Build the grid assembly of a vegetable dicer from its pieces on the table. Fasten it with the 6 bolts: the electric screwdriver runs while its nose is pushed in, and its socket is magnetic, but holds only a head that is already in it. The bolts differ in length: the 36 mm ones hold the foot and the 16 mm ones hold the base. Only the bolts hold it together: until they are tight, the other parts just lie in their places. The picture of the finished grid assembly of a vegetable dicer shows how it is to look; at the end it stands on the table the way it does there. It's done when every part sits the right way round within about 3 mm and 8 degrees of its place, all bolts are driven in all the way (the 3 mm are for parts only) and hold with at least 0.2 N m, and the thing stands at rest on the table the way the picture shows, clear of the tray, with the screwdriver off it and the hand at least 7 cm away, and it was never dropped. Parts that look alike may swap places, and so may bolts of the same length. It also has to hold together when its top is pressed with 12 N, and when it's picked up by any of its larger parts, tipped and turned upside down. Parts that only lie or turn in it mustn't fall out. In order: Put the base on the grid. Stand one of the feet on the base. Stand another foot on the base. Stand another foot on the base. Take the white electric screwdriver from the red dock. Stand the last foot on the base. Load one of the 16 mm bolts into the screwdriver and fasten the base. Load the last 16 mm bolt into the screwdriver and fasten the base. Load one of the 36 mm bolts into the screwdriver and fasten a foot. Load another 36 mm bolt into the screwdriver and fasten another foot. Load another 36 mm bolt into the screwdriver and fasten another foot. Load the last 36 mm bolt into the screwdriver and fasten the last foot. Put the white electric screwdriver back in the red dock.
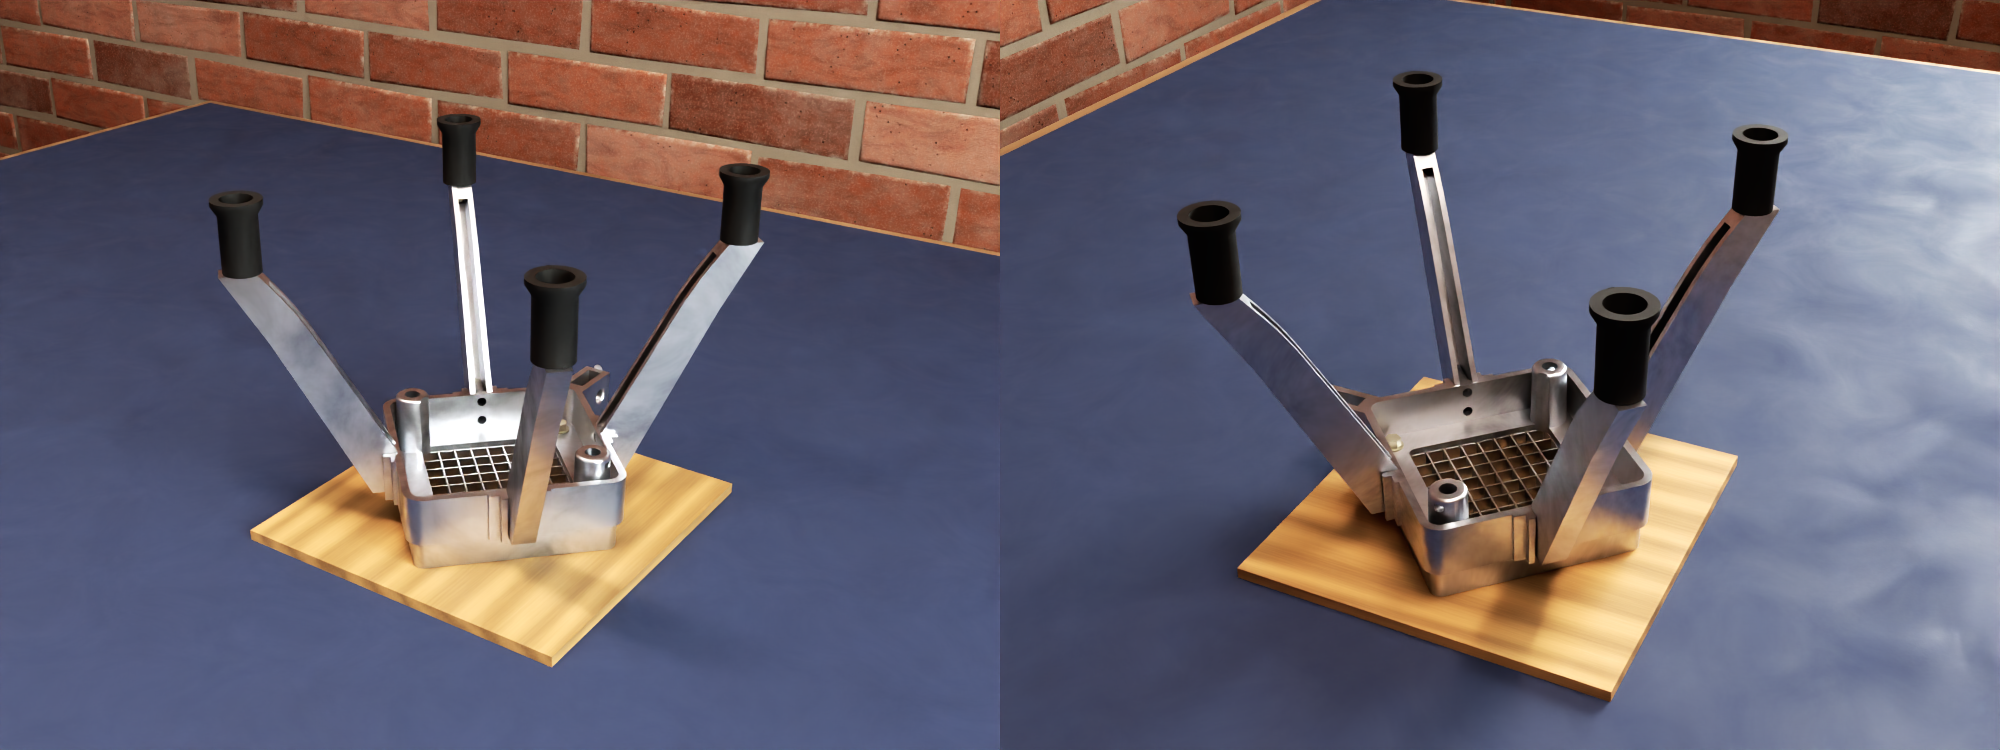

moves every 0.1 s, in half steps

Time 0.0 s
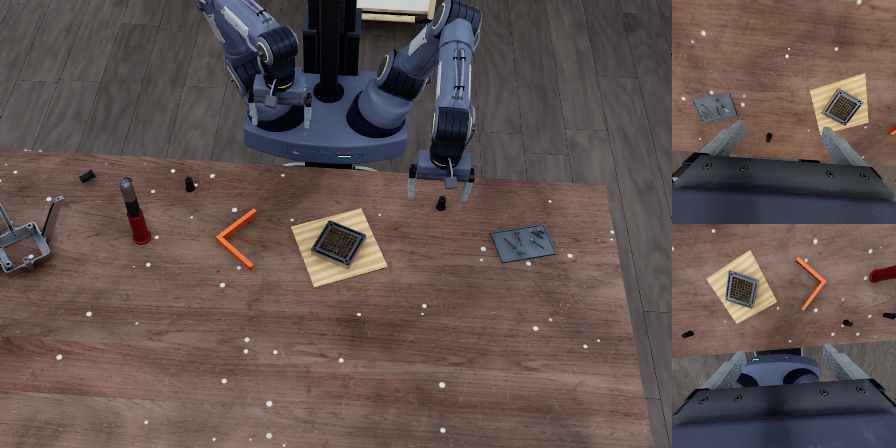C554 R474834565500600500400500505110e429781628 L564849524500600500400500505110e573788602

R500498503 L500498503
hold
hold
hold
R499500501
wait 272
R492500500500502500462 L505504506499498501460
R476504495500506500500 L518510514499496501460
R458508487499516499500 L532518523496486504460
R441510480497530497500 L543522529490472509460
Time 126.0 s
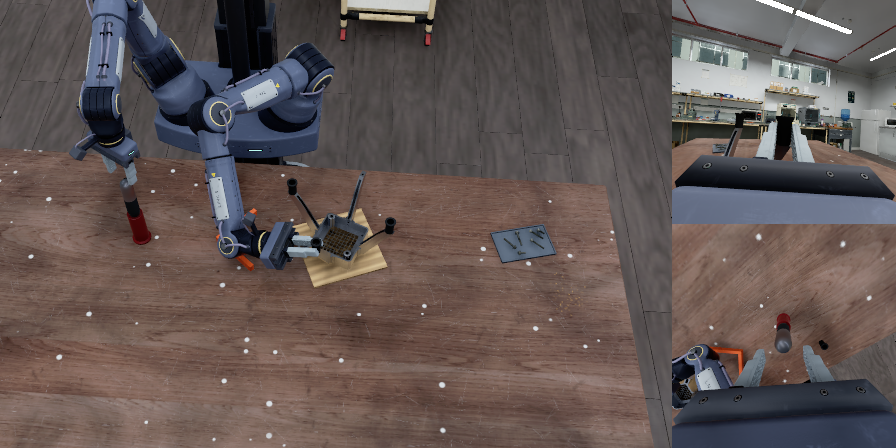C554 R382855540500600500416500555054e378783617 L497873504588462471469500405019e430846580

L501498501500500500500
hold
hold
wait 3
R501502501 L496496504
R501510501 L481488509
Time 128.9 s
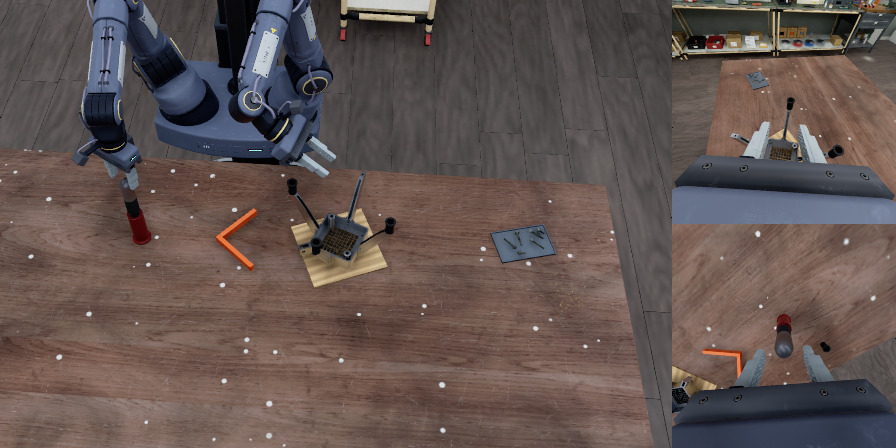C554 R382859540500600500416500555054e378783616 L502841538579556474469500405040e474780624

hold
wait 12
R500502503
R500518503
R500534503
R501548501
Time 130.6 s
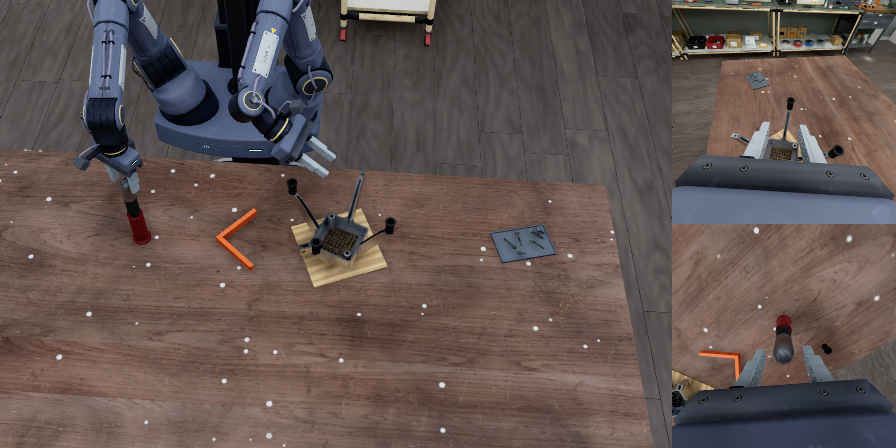C554 R382863540500600500416500555054e378784615 L502841538579556474469500405040e474780624

R501554501
R501554501
R500548503
R500534503
R500522503
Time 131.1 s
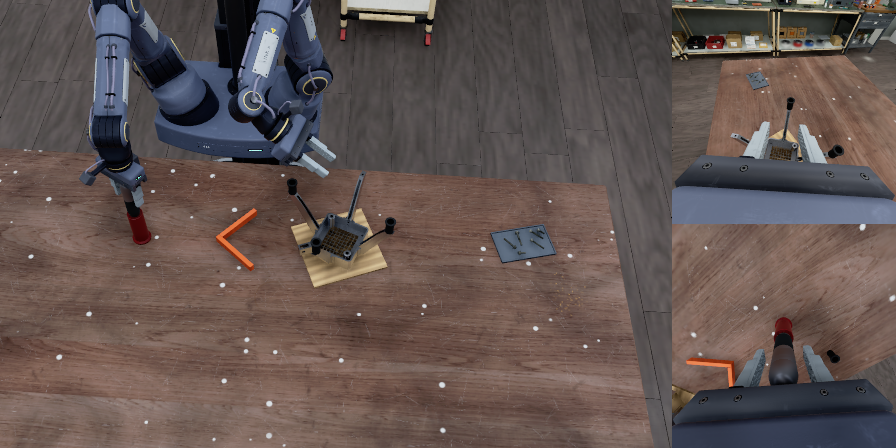C554 R382877540500600500416500555054e379785611 L502841538579556474469500405040e474780624

R501512501
R501508501
hold
hold
R499498501500498500460
R499498501500498500460
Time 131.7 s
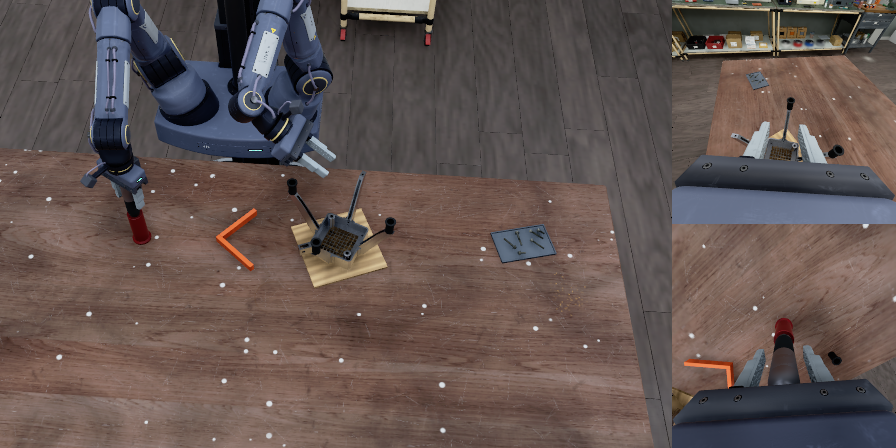C554 R382878540500600500416500554054e379786610 L502841538579556474469500405040e474780624

R501498501500500500460
hold
hold
R500500503500500500460
R500500503500500500469
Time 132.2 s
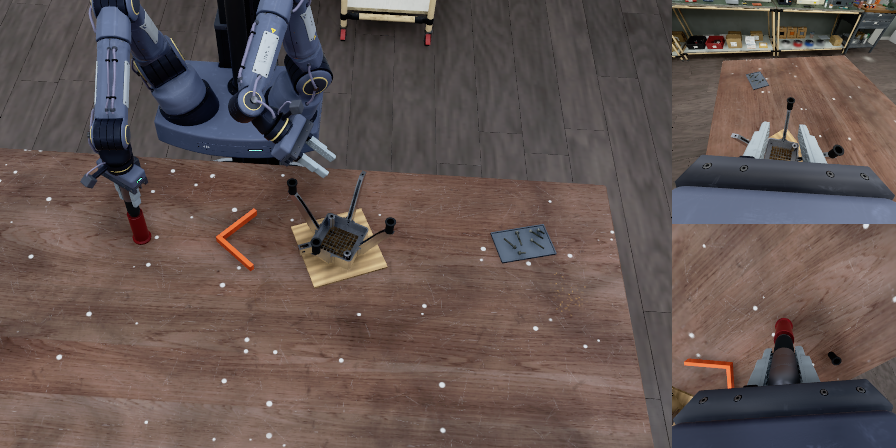C554 R382878540500600500416500554031e379786610 L502841538579556474469500405040e474780624

hold
hold
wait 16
R500492503e507494496 L501492501e504494496
R500480503e507482496 L501480501e504480496
R501464501e503466497 L500466503e500466497
